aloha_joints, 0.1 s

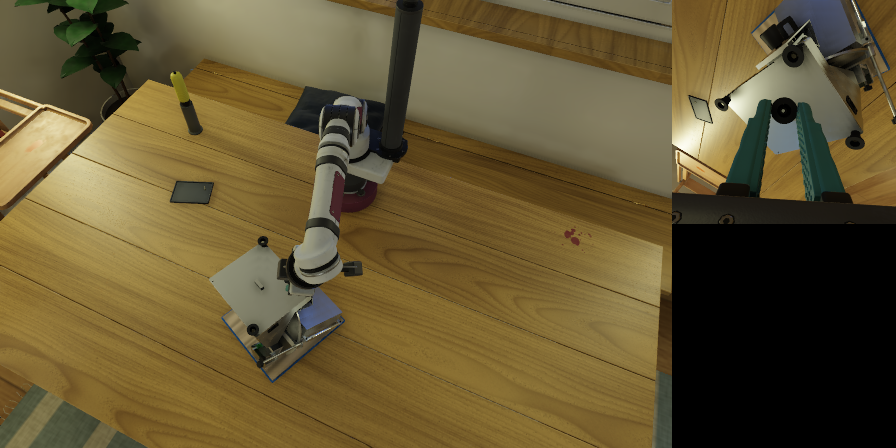R joints -18 45 49 -65 130 36, 444 68 269, -20 -37 -91, 89 33 -33, 23. Camera 768 315 1054, -51 -23 -83, -41 91 -1
[-0.314, 0.787, 0.857, -1.128, 2.260, 0.634, 0.28]

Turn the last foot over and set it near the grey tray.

[-0.172, 0.764, 0.874, -1.072, 2.273, 0.556, 0.00]
